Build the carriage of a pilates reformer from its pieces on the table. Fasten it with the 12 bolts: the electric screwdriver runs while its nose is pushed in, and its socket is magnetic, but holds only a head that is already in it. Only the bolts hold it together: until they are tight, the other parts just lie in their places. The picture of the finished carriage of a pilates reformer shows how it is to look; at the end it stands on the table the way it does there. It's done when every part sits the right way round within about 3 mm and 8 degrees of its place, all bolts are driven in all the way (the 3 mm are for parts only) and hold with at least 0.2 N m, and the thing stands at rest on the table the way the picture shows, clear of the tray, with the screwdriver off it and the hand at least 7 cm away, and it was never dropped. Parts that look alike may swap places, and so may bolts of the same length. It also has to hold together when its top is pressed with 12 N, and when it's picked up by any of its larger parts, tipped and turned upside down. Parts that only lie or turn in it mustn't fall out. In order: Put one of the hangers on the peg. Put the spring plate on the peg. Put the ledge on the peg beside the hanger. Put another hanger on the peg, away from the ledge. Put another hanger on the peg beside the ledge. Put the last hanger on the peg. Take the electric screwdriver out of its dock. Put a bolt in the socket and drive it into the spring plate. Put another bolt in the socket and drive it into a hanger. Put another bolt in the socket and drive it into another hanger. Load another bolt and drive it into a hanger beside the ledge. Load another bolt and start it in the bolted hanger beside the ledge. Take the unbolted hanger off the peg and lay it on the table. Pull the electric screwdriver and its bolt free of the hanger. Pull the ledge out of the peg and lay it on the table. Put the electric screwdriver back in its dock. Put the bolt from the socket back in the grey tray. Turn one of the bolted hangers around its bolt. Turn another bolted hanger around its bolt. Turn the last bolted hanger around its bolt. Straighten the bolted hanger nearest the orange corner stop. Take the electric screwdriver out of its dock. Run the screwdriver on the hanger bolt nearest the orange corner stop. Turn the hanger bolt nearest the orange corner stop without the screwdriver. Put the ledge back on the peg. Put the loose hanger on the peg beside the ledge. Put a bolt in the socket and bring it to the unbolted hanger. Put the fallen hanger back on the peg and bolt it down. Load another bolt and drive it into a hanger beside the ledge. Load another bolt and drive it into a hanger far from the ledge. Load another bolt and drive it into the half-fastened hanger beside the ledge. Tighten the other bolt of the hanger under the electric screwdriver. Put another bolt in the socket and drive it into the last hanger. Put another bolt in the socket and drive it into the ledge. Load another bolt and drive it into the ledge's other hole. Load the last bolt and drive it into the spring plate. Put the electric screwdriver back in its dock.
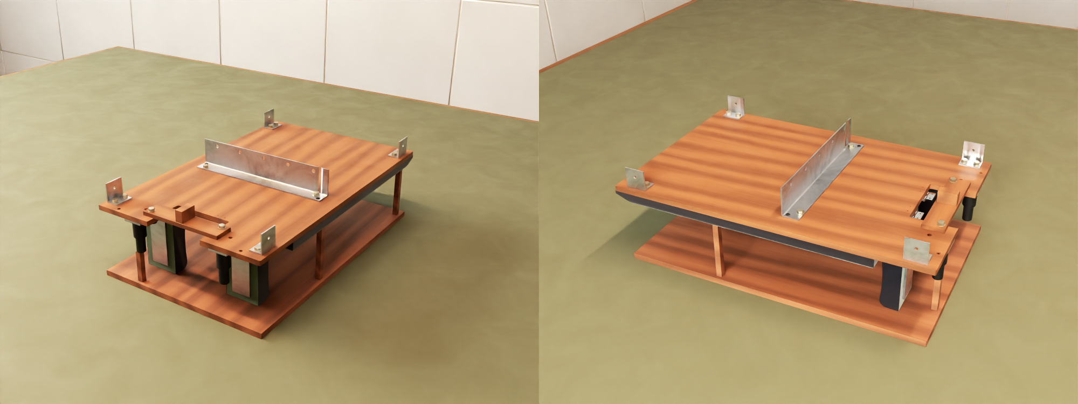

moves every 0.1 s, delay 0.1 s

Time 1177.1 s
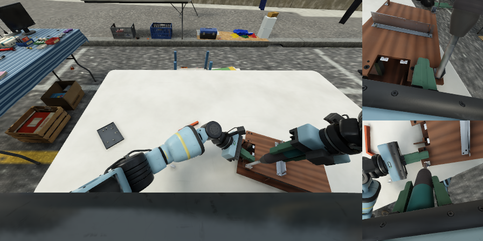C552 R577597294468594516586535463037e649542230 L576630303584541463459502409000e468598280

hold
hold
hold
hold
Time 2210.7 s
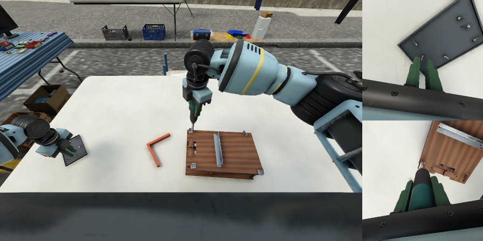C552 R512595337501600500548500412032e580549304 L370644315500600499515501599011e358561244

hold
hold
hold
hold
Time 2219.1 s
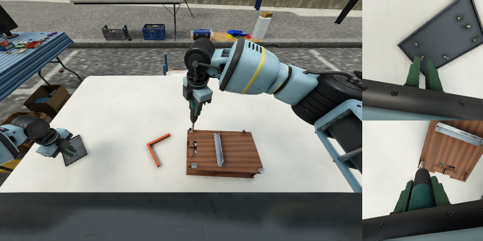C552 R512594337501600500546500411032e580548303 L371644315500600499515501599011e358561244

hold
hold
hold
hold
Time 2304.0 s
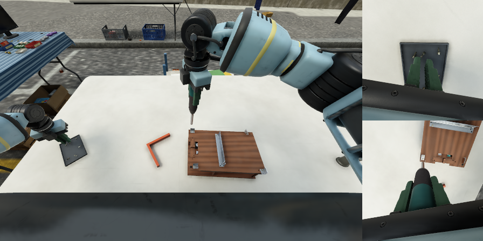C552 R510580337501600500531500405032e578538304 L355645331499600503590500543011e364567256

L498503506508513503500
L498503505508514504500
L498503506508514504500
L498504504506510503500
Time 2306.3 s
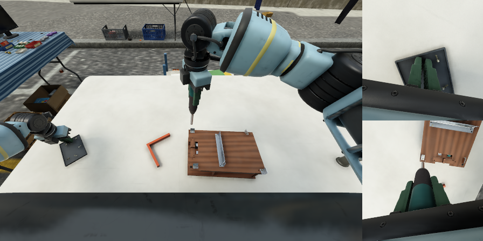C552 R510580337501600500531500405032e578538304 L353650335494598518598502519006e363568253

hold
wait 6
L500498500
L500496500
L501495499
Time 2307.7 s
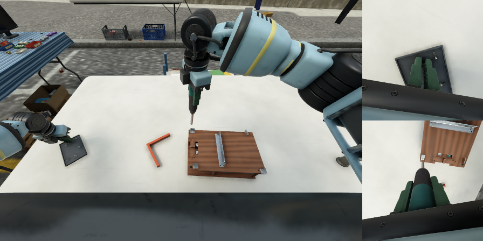C552 R510580337501600500531500405032e578538304 L355647334494598518598502519006e362567251

L504503498
L501504499
L500504500
L500502500
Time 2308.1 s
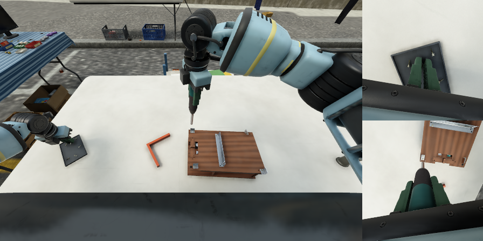C552 R510580337501600500531500405032e578538304 L356649333494598518598502519006e362567251

hold
L500500500500500500505
hold
hold
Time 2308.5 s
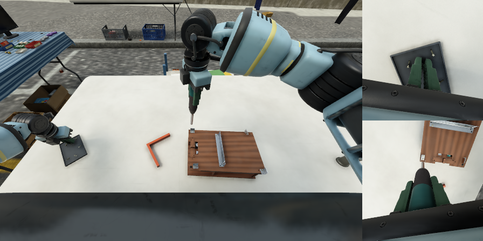C552 R510580337501600500531500405032e578538304 L356649333494598518598502519011e362567251

hold
hold
L500498500
L500496500
hold
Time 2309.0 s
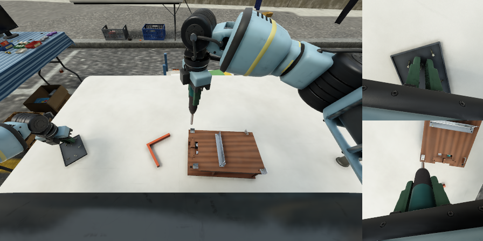C552 R510580337501600500531500405032e578538304 L356648333494598518598502519011e362567251

hold
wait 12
L500500499500500500503
hold
L500500499499500500497
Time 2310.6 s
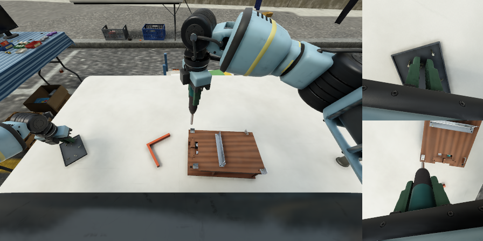C552 R510580337501600500531500405032e578538304 L356648333494598518598502519014e361567251

L501500497497500499496
L501501495495500498500
L501501494493500498500
L502501493491500497500
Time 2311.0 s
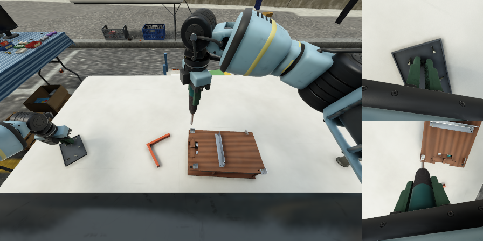C552 R510580337501600500531500405032e578538304 L356648331496599511598501519010e362568252

L502501493491500497500
L501501494493500498503
L501501496495500499500
L500501498497500500496
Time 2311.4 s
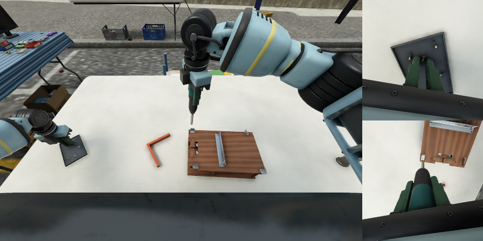C552 R510580337501600500531500405032e578538304 L357649329500600500598500519013e364569256

L500501499
L500502500
L500502500
L500502500
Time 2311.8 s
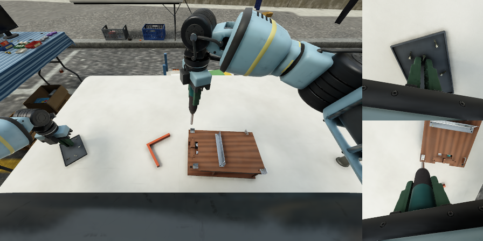C552 R510580337501600500531500405032e578538304 L357649329500600499598501519009e365569256

hold
L500501500
L500502500
hold
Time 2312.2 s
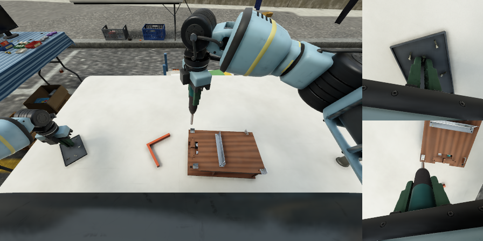C552 R510580337501600500531500405032e578538304 L357650329499600500598501519009e365569256

L500501500
L500501500500500500497
hold
hold
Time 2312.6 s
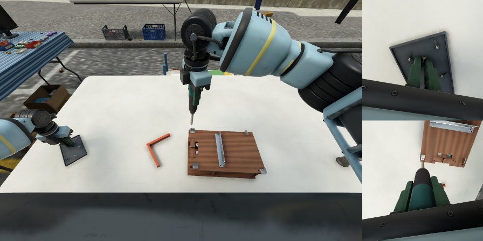C552 R510580337501600500531500405032e578538304 L357650329500600500598501519003e365570256

L500501500500500500497
hold
hold
L499501500500500500505
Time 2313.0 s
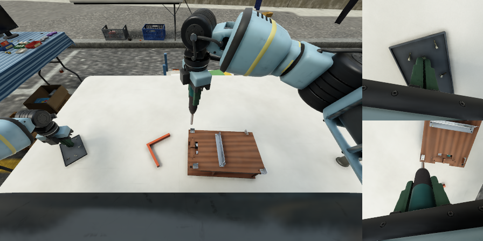C552 R510580337501600500531500405032e578538304 L357650329500600500598500519002e365570257

hold
L500500500
hold
hold
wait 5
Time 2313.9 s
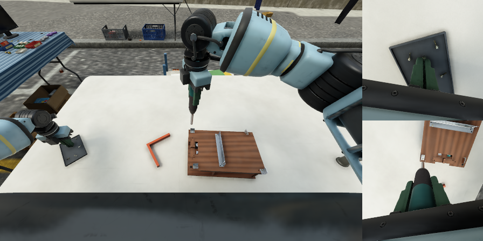C552 R510580337501600500531500405032e578538304 L357650329500600500598501519002e365570256

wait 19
R499499498 L500499500
R497498494 L500494500
R494498487500499500500 L503489499500499500500
R490497478500498500500 L509483496499495499500
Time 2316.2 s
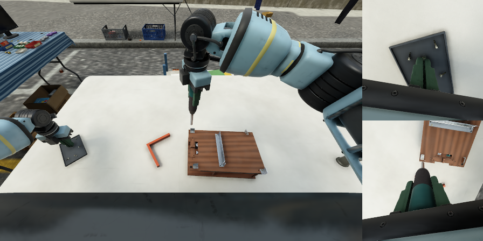C552 R509580335501600500531500405032e578538304 L357649329499600500598501519002e364569256

R486498469500497500500 L518481492497490497500
R481497460500496500500e495495501 L529485489495483495500
R478498453499495500500e492487501 L537491486492477495500
R478497451500494500500 L539495485490474495500
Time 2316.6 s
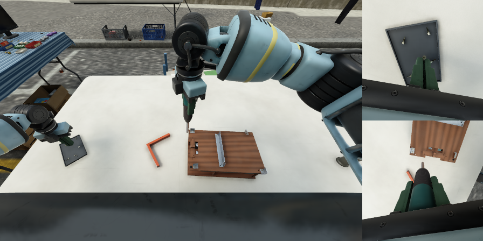C552 R503579321501600501536500407032e576536305 L367642325505600495593498537002e362567253

R478497450500494500500 L538495486490472495500
R477497450500494500500 L538496486488471495500
R477496451499494500500 L536496486487470496500
R477496452499494500500 L534496486486471497500
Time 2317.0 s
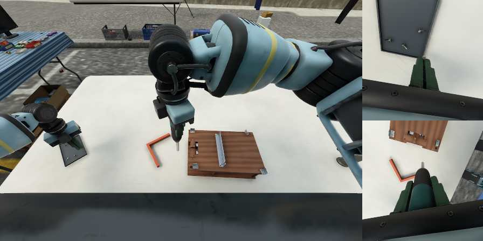C552 R492578297501600501545500411032e567533305 L385639318517597481565503576002e363568254

R479499455500495501500e472493499 L534496487485471498500
R483502462500497501500 L533496487484471499500
R488504472500498500500 L532496487483471500500
R493507484 L532496487482471501500e504504506
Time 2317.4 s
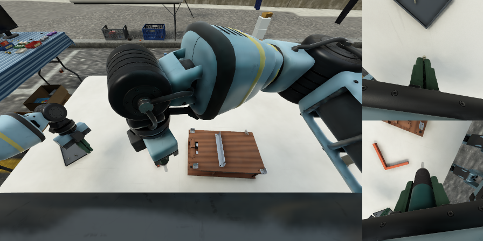C552 R484579281500600501550501414032e556532305 L400638313530591470528522593002e365571256

R497506494 L531495488481471502500
R500504499 L531495488480472503500
L531496488479473503500
R500500501 L530496488478474504500
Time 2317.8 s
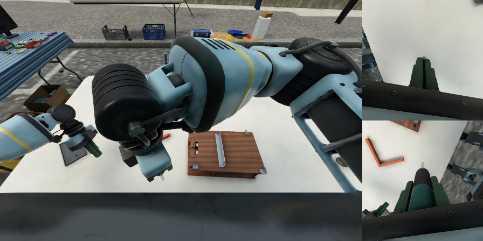C552 R484581279500600501551501414032e555533305 L413636307541581459488550586002e367573258

L529495488477475505500
L530495489477476506500
L530495489476477507500
L530495489475478508500
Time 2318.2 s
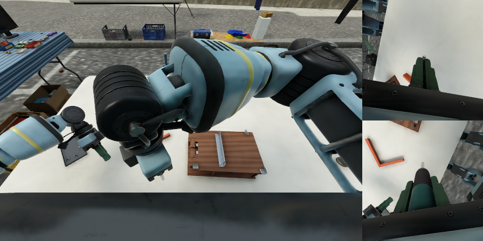C552 R483581279500600501551501414032e555533305 L426634303551570449456572554002e370577260

L529495488475479508500
L530495488474480509500e506505505
L530495488473481509500
L530494489473482510500
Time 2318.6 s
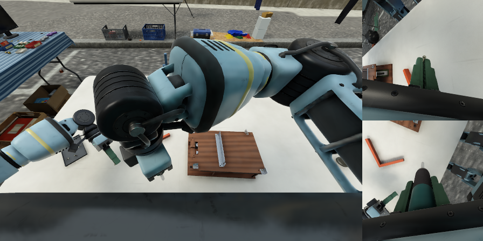C552 R483581279500600501551501414032e555533305 L438632297559555441436577509002e374580263

L531494489473483511500
L532494488473485511500
L533494488472486511500
L534493487472487511500
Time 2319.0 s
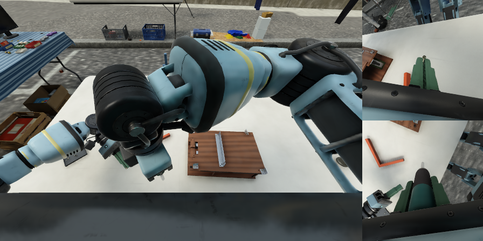C552 R483581279500600501551501414032e555533305 L450629293564542436428563469002e378584265

L534493487473489512500
L536494487473490512500e512507508
L538494486473492511500
L538494485475493510500
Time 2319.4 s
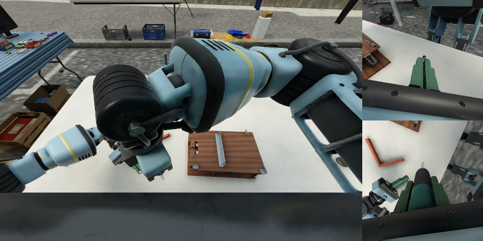C552 R483581279500600501551501414032e555533305 L468626286569525432427525436002e383588268

L536496484479495509500
L531497485485496507500
L523499487490498505500
L513500491
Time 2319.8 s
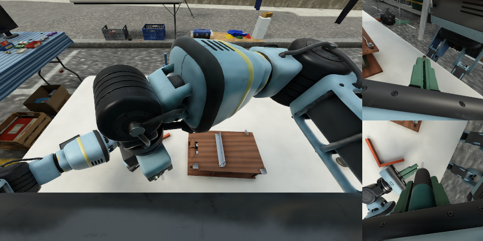C552 R483581279500600501551501414032e555533305 L480625281570516431430503429002e388592269

L506501495
L503501497
hold
hold
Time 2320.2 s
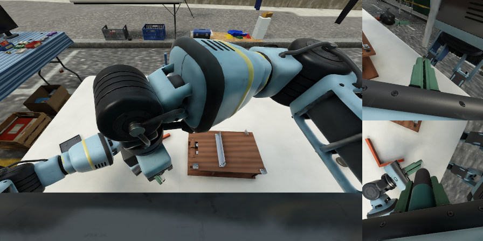C552 R483581279500600501551501414032e555533305 L483625278570515430430500429002e389593269

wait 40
R500500499
R498501498
R497504498
R497508499
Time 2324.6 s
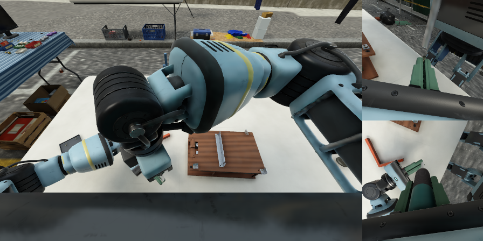C552 R483582279500600501551501414032e554533305 L483625278570516431430500429002e389593269

R498509499
R499506499
R500503500
R500502500
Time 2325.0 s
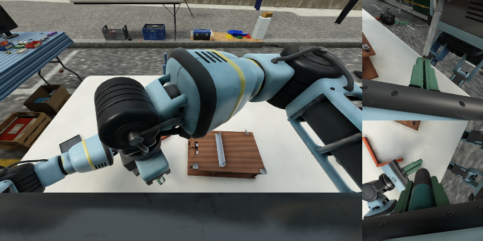C552 R482585278500600501551501414032e554535305 L483625278570516431430500429002e389593269

R500503500
R500504500
R500506500
R501507500
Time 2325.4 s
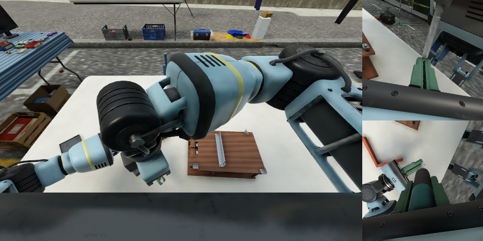C552 R482587278500600501551501414032e554536305 L483626278570516431430500429002e389593269

R501506500
R500504500
L501497500499500498500
L501497499497499497500
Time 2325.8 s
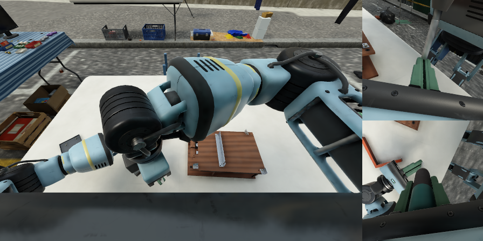C552 R482588278501600501551500414032e554537305 L483626278570516430429500429002e389593269

L501498499495499496505
L501498499494500494500
L501497500494500493500
L501497500494500493500
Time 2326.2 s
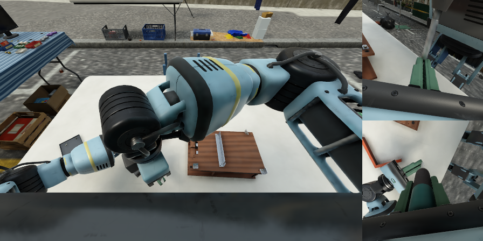C552 R482588278501600501551500414033e553537305 L483626278571506430430500429003e391596268

R500501500 L501498499495500495500
R500498500
R500497500
hold
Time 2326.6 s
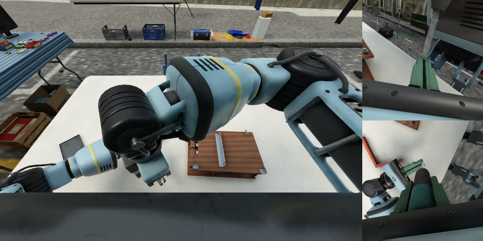C552 R482587278501600501551500414033e554536305 L483625278571500430430501429002e392597267

R500500500
hold
hold
hold
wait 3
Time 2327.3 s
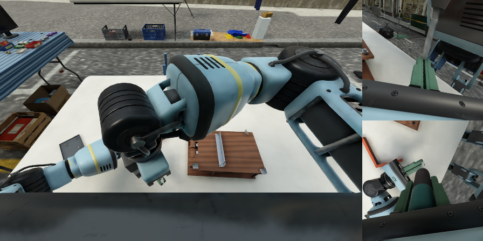C552 R482587278501600501551500414033e554536305 L483625278571500430430500429002e392597267

hold
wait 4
L500500500500500500514
L500500500500500500507
hold
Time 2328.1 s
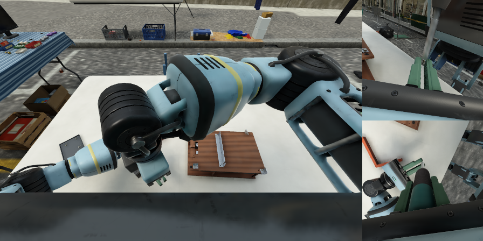C552 R482587279501600501550500414033e554536305 L483625278571500430430500429007e392597267

hold
R500496500 L498500501
R500492500 L495500504
R503486502 L489500509
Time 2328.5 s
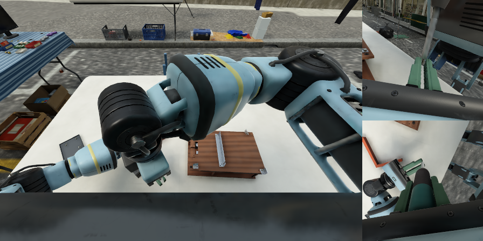C552 R482585279500600501551501414033e554536305 L482625279571500430430500429007e392597267

R510480506 L483500514501500501500
R521480513 L473501518504500503500
R535487520 L464503519507500505500e484482504
R543495525 L458505519509500507500
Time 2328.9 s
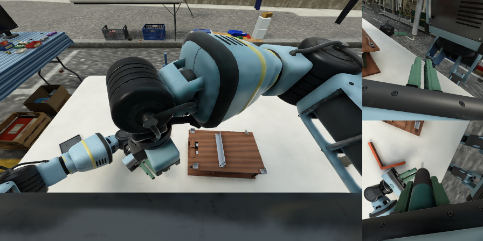C552 R491579284500600501551501414033e564533305 L471626286571507430430502429007e388592268

R547499526 L454504518510500508500
R547500526 L453504517512501509500
R547500526 L452504517513501510500
R547500527 L452505517514501511500
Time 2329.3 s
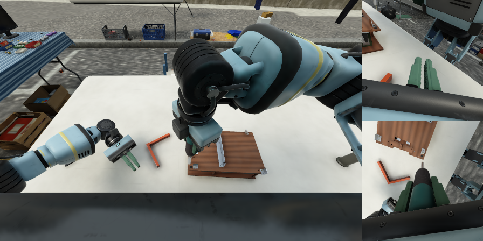C552 R511579295500600501551501414033e587536302 L451628293569528433429505430007e379583267

R547500527e547503482 L453506517514501511500
R547500527 L453506516515501512500e484478496
R547499527 L453506517516502512500
R547499527 L452505518516502512500
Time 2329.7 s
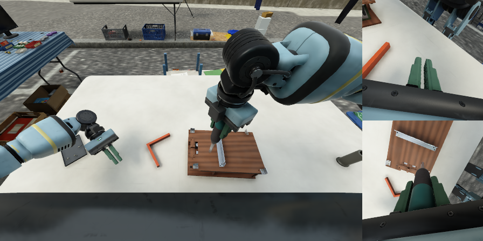C552 R532579307500600501551501414033e606537293 L430630301561553441427508432007e372574265

R547502527 L452507517515502513500
R546501527 L452505518516502513500
R546500526 L453505518516502513500
R546500526 L452505518516502514500
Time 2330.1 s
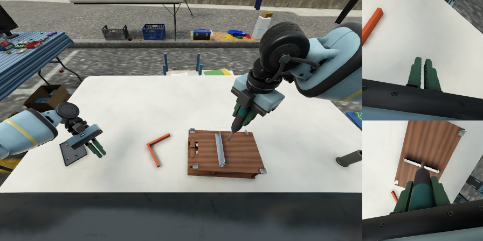C552 R554581320501600501551500414033e619540283 L407633310545578457423509437007e367568262

R547501526 L452505518515502514500
R546501526 L452504519515503513500e491486493
R545500526e511498487 L451503519515503513500
R540502524 L451503518514503513500
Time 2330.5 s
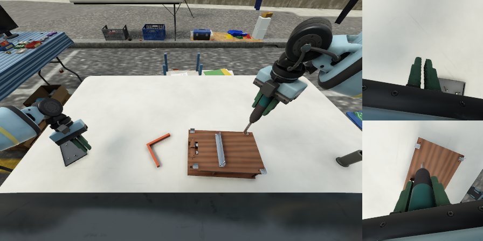C552 R574581331501600500551500414033e625541276 L386634318527593475419507442007e363562258

R532505520 L451503519513502512500
R521510512 L450505518512502511500
R509508506 L450502519512502511500
R501506502 L451502518511502510500
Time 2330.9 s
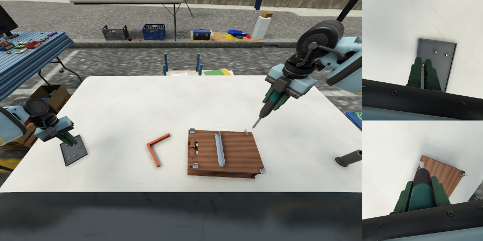C552 R582585336501600501551500414033e627542275 L367636325512599489417504445007e362561257

R499503500 L453504518509502509500
L461510515507501507500
R500499500 L473517510505501505500
L485518505
